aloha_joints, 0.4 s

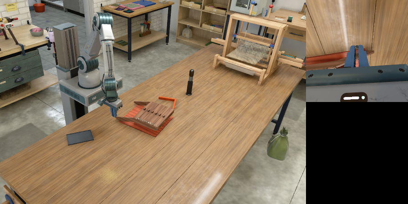R joints 4 27 -22 126 26 36 42, 424 -129 873, -2 11 -99, -100 -5 2, 6. Torso joints 506. Base. Camera 1400 -1061 1863, -50 67 -55, 79 62 4
[0.067, 0.471, -0.379, 2.193, 0.447, 0.624, 0.728, 0.05, 0.506, 0.000, 0.000, 0.000]

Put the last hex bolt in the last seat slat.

[-0.074, 0.466, -0.383, 2.199, 0.292, 0.536, 0.706, 0.00, 0.506, 0.000, 0.000, 0.000]
